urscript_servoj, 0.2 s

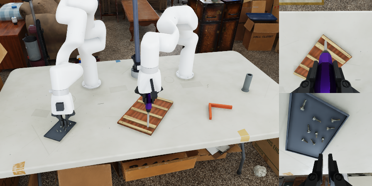R joints 27 13 -41 140 34 17 142, 510 -467 69, 27 -4 -96, 11 99 -1, 10. L joints 43 44 -14 56 10 82 31, 596 -59 220, -1 0 -100, 0 -100 0, 27. Camera 1471 -266 861, -81 15 -56, 18 98 0
servoj([0.4730, 0.2262, -0.7160, 2.4469, 0.5964, 0.2937, 2.4852]) # right
rq_move(226) # right
servoj([0.7570, 0.7657, -0.2475, 0.9734, 0.1753, 1.4337, 0.5469]) # left
rq_move(177) # left

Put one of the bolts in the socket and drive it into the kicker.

servoj([0.4496, 0.2796, -0.6858, 2.4326, 0.6886, 0.2502, 2.5401]) # right
servoj([0.7567, 0.7654, -0.2475, 0.9715, 0.1753, 1.4357, 0.5469]) # left
rq_move(251) # left
